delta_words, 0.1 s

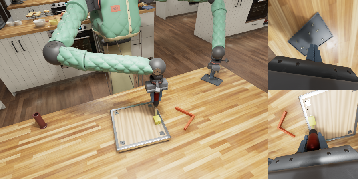R 80 630 677, 0 100 0, -98 0 -20, 32. L 558 777 1062, 0 100 0, -13 0 -99, 2. Base. Camera 821, -4 63 77, 100 7 0

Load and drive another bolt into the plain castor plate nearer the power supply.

R left 1 down 4 away 1 tipaway 1 close 32 L right 0 tipaway 0 close 2 B500500500
